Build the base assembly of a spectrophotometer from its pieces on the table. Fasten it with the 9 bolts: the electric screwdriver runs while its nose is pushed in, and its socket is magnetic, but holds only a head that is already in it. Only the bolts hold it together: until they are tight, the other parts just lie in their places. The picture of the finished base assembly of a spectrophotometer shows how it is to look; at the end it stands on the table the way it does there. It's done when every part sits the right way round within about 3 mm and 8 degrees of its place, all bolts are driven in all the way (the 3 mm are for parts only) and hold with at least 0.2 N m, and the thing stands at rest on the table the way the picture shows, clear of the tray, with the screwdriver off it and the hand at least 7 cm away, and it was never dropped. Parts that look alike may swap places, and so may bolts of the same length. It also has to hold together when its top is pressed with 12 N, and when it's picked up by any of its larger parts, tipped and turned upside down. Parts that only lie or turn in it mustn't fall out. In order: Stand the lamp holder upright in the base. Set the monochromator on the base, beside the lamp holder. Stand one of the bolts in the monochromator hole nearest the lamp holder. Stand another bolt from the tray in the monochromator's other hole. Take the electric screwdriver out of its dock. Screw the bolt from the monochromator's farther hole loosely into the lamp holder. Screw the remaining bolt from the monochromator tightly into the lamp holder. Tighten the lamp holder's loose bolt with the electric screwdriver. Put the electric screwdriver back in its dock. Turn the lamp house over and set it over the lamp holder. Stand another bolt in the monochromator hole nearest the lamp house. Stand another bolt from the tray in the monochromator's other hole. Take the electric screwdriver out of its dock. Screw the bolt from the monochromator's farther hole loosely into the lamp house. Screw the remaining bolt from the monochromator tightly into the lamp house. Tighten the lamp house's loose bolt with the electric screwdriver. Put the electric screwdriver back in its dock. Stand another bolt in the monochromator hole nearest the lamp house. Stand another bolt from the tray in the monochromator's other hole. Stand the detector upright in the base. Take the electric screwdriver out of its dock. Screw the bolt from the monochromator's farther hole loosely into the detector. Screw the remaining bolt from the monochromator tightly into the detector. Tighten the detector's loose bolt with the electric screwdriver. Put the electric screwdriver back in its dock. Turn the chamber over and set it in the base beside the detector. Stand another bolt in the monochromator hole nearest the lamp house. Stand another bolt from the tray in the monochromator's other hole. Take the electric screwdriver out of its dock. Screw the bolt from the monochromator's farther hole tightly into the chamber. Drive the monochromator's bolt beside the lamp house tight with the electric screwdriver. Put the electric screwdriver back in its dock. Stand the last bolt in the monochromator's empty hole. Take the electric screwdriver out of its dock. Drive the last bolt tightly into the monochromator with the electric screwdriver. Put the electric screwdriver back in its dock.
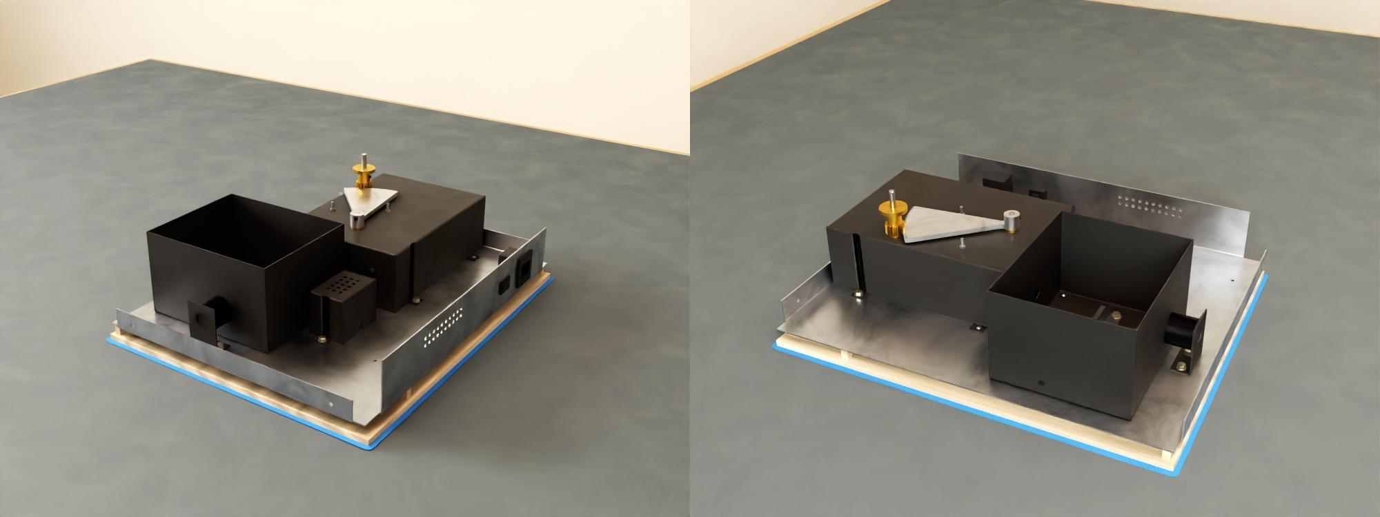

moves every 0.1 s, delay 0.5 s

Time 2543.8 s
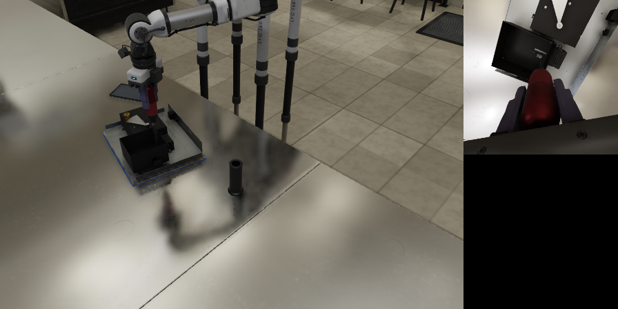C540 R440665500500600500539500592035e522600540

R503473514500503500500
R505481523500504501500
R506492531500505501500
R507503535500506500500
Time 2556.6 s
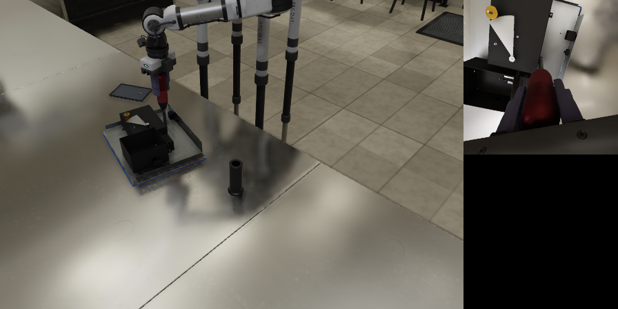C540 R444672528497600499554502584035e533602546

hold
hold
hold
hold
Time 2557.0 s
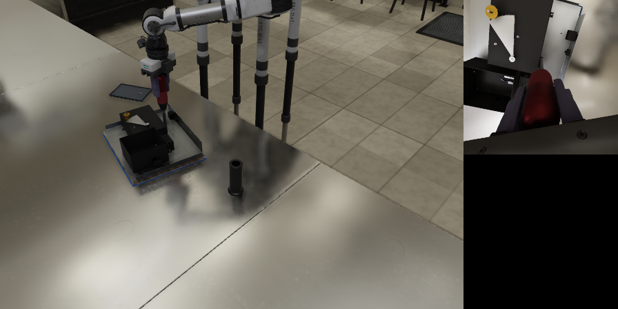C540 R444673528497600499554502584035e533602546

hold
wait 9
R499499501
R499499502499500500500
R499499502
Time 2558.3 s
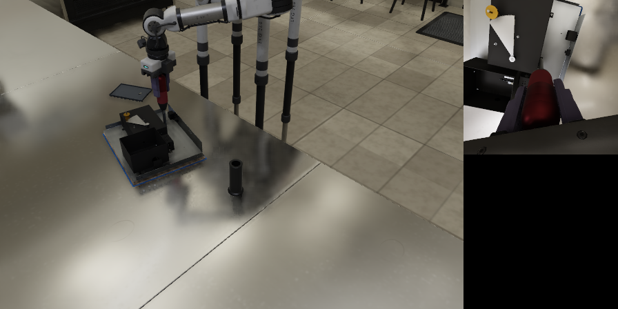C540 R444673528497600500554502584035e533602546

hold
R500499500500500500500
hold
hold
hold
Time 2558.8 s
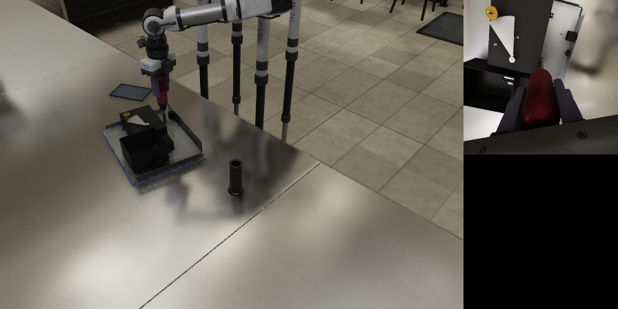C540 R443673528497600499554502584035e533602546

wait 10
R501499499501500500500
hold
R500499499
hold
hold
hold
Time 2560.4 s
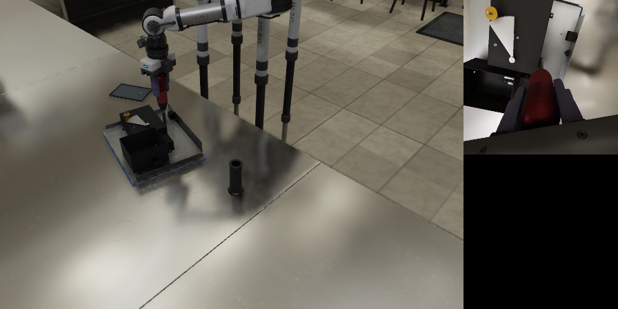C540 R443673528497600499554502584035e533602546

hold
hold
hold
hold
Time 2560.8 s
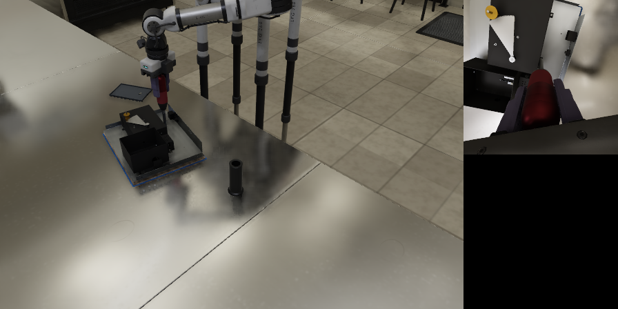C540 R443673528497600500554502584035e533602546

hold
hold
hold
hold
hold
hold
R501499500
hold
R501499500
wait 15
R499498500
hold
hold
hold
hold
hold
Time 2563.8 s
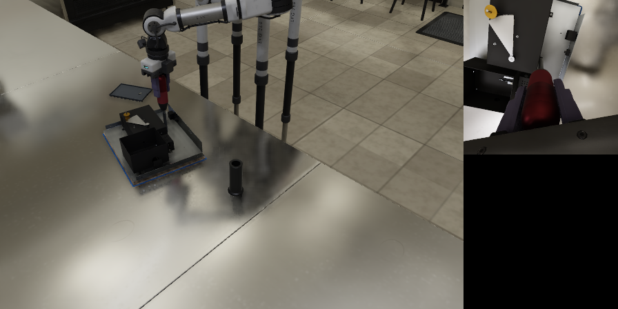C540 R444673528497600500554502584035e533602546

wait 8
R500500500
R500502500
R500504500
R500505500e501507501
R500499500e500500500
hold
hold
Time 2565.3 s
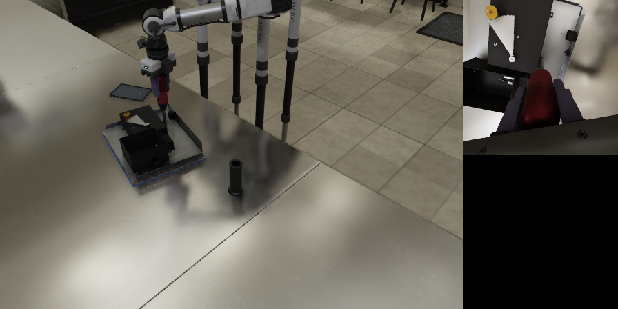C540 R444673528497600500554502584035e533602546

hold
hold
hold
hold
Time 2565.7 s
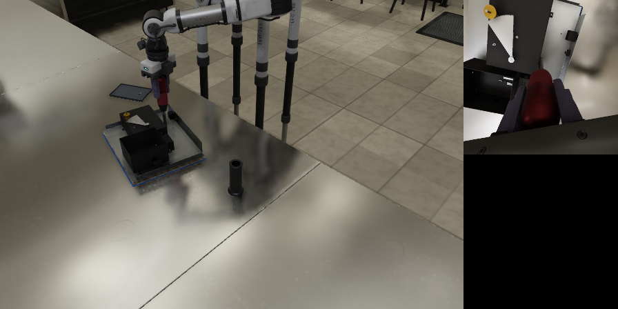C540 R443674528497600500554502584035e533604546

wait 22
R500500500
hold
R500500500
hold
hold
hold
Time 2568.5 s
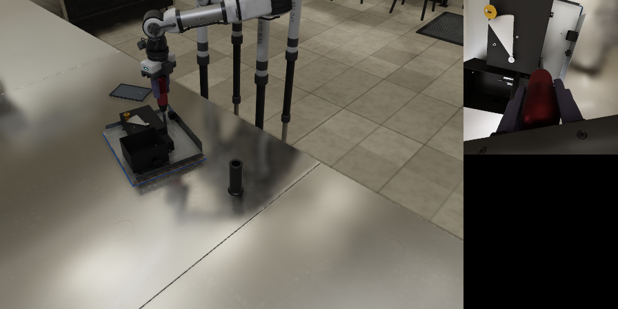C540 R444674528497600500554501584035e533603546

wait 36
R500501500
R500503500
R500505500e500507500
R500505500
hold
hold
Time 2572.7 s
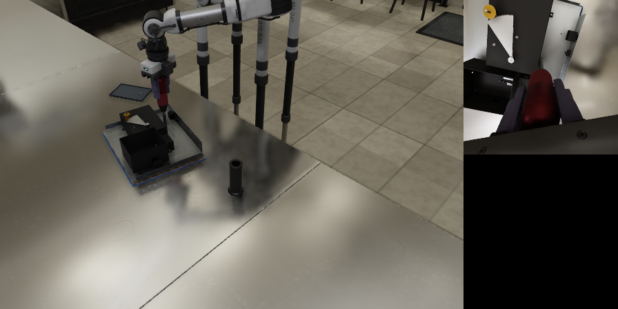C540 R444675528497600500554501584035e533603546

hold
hold
hold
hold
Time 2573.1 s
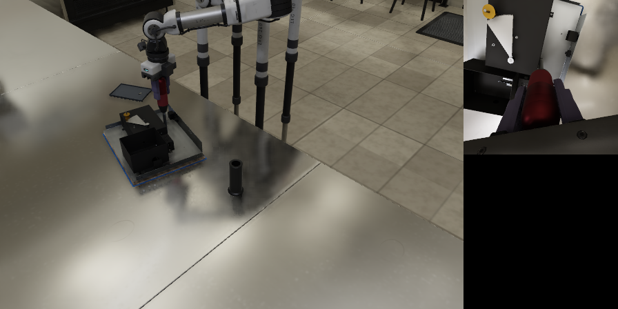C540 R443675528497600500554501584035e533605546

hold
hold
hold
hold
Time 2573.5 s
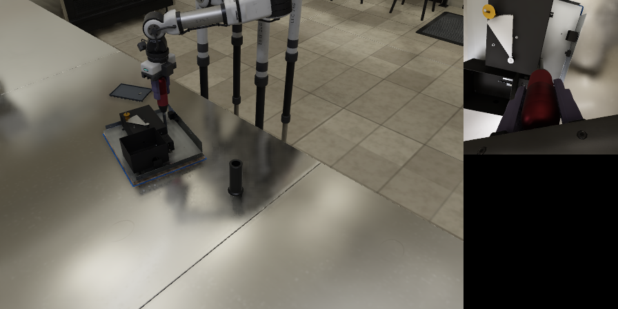C540 R444675528497600500554501584035e533605546

hold
hold
hold
hold
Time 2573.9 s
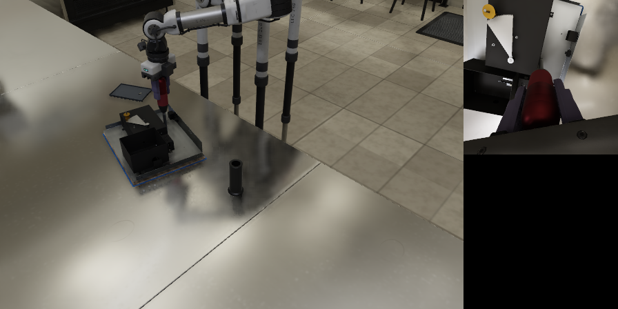C540 R444675528497600500554501584035e533605546

hold
hold
hold
hold
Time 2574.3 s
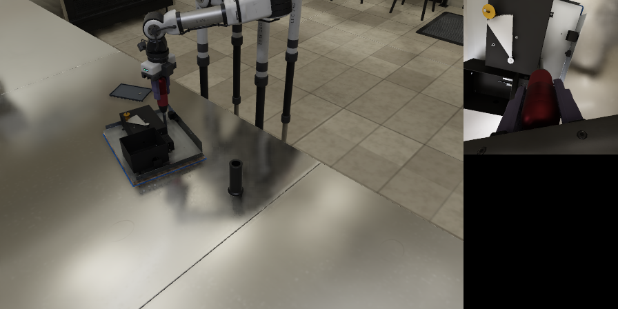C540 R444675528497600500554501584035e533605546

hold
hold
hold
hold
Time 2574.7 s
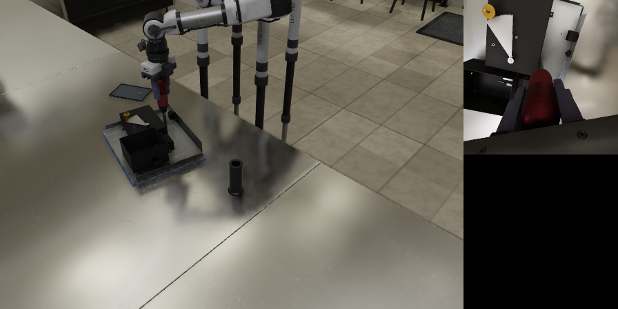C540 R444675528497600500554501584035e533605546

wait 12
R500503500
hold
hold
R500503500
hold
hold
hold
hold
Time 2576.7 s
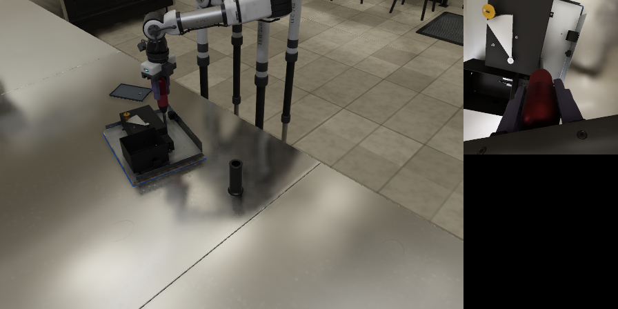C540 R444676528497600500554501584035e533605546

R500503500
hold
hold
hold
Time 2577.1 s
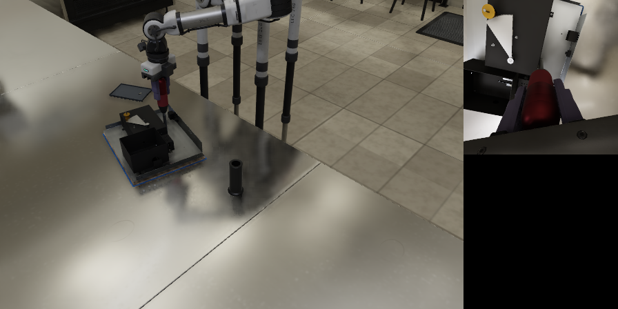C540 R444676528497600500554501584035e533605546

hold
hold
hold
hold
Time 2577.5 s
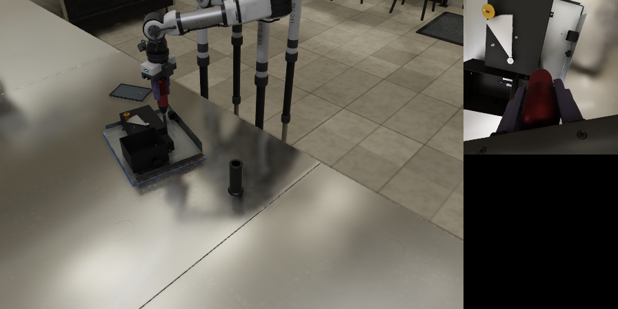C540 R444676528497600500554501584035e533605546

hold
R500501500
R500499500
hold
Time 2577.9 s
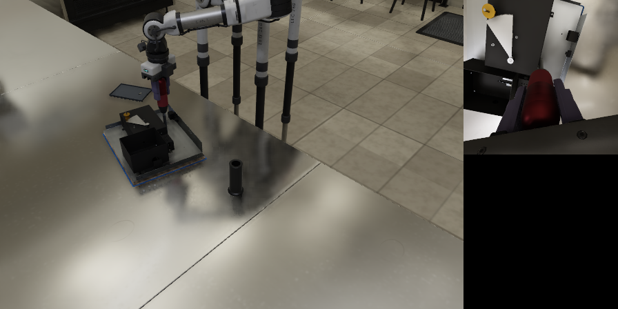C540 R443676528498600500554501584035e533605546

hold
hold
hold
hold
hold
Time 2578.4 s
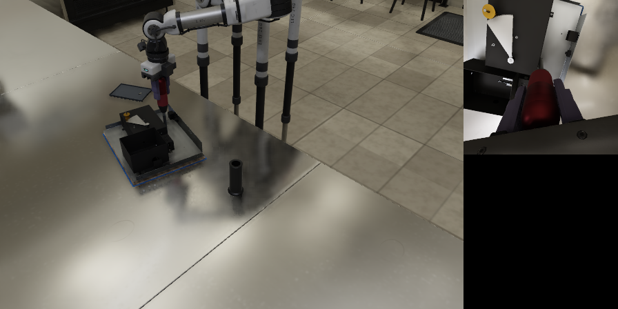C540 R443675528498600500554501584035e533605546

hold
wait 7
R500499500
R500494500e500494500
R500490500
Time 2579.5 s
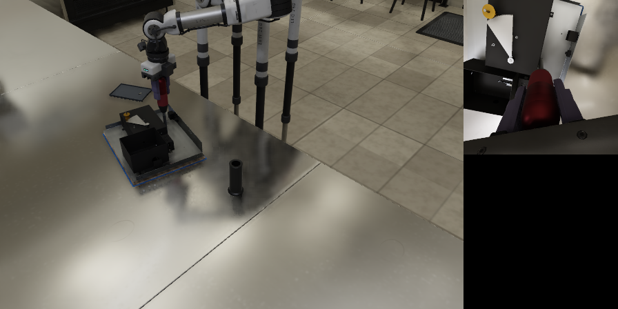C540 R444675528497600500554502584035e533605546

R500491500
hold
hold
hold
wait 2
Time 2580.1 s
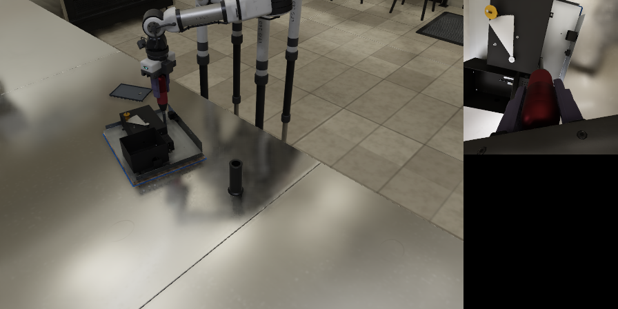C540 R444673528497600500554502584035e533603546

hold
hold
hold
hold
hold
